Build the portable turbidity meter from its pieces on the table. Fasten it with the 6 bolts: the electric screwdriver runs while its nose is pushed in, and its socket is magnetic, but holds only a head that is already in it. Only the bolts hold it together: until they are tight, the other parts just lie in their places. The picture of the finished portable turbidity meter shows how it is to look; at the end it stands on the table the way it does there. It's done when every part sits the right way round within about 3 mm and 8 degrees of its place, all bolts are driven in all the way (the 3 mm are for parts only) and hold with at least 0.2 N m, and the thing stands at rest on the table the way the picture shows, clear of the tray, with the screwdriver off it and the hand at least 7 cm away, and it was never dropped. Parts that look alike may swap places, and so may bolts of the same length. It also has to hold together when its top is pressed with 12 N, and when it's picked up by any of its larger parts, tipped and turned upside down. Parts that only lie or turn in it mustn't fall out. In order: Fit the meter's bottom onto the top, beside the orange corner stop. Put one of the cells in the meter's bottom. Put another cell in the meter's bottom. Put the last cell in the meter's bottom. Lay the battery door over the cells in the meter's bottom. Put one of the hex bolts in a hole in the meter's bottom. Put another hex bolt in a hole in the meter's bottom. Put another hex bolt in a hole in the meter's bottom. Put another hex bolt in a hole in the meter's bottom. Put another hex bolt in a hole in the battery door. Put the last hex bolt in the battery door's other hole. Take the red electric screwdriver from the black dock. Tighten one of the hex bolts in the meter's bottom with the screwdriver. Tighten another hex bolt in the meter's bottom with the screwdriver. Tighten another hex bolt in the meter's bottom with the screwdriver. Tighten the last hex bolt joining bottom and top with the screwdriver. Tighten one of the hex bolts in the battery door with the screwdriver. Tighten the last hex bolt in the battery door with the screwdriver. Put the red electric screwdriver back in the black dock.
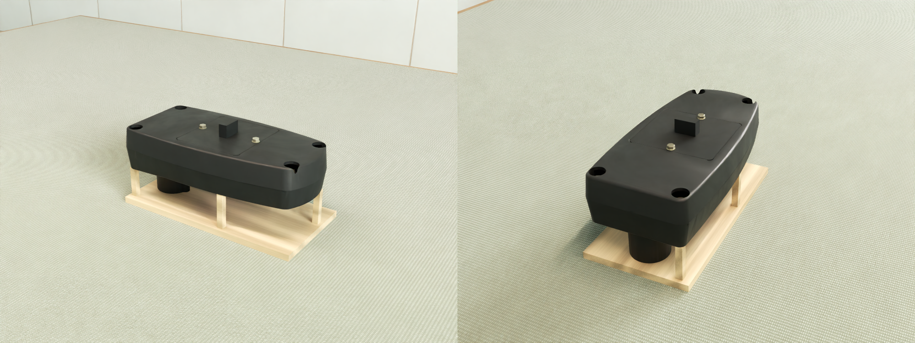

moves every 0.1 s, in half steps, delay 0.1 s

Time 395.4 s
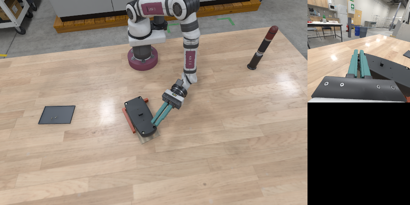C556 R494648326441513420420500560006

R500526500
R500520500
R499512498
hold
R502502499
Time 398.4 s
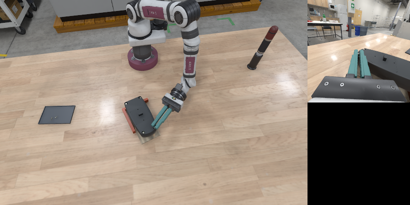C556 R494653326441513420420501559006

hold
hold
R500500500
hold
hold
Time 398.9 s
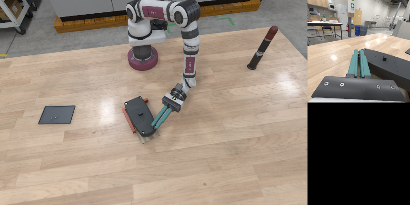C556 R494653326441513420420500559006

hold
hold
R500500500500500500514
R500500500500500500508
hold
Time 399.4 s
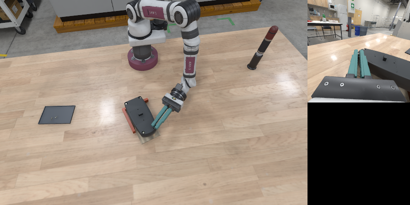C556 R494653326441513420420500559017

hold
hold
hold
hold
hold
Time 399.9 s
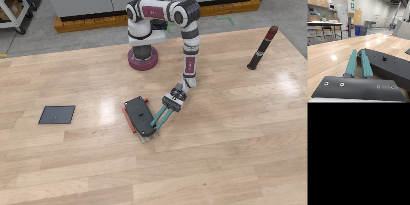C556 R494653326441513420420500559014

hold
hold
hold
hold
hold
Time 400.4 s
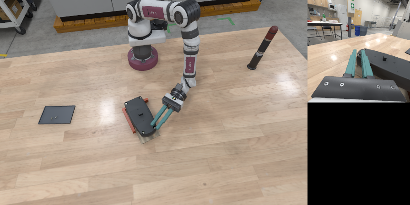C556 R494653326441513420420500559014

hold
hold
hold
hold
hold
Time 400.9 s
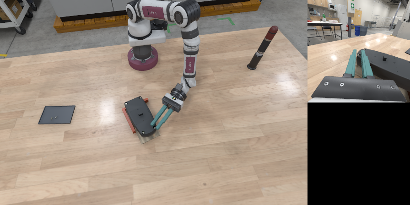C556 R494653326441513420420500559014

hold
hold
hold
hold
hold
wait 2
